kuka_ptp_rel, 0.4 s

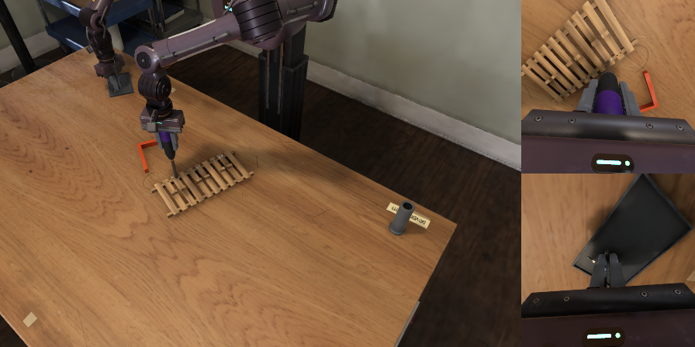R joints 49 89 -90 90 -49 3 -10, 301 -529 16, -1 7 -100, -98 -18 0, 4. L joints 105 7 -122 84 -61 18 18, 503 17 165, 0 0 -100, 51 -86 0, 31. Torso joints 764. Base. Camera 994 727 964, -53 -40 -75, -61 79 1

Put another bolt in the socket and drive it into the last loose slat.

R: PTP_REL {A1 -0.02, A2 -0.09, A3 0.09, A4 -0.70, A5 -0.10, A6 0.40, A7 -0.46}
R: GRIP(7.0)
L: GRIP(0.0)
